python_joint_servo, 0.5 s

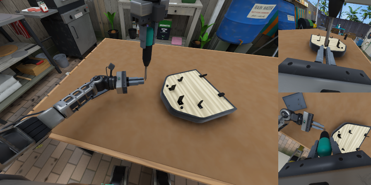R joints 118 2 -111 60 -56 89 8, 508 1 303, 0 1 -100, 69 -72 0, 35. L joints 33 27 -43 75 -47 52 -95, 504 20 115, 18 -98 -1, -98 -18 -1, 9. Torso joints 378. Base. Head 4 50. Camera 117 5 486, 64 4 -77, 7 -100 0
right.servo_j([2.064, 0.043, -1.936, 1.045, -0.979, 1.547, 0.143])
right.gripper.move(0.035)
left.servo_j([0.569, 0.479, -0.750, 1.311, -0.816, 0.911, -1.660])
left.gripper.move(0.009)
torso.move(0.378)
base.move(0.000, 0.000, 0.000)
head.move(0.069, 0.873)

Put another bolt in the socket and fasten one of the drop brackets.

right.servo_j([2.089, 0.151, -1.940, 1.131, -0.994, 1.551, 0.118])
right.gripper.move(0.025)
left.servo_j([0.733, 0.695, -0.865, 1.407, -1.062, 0.961, -1.600])
left.gripper.move(0.013)
head.move(0.067, 0.873)
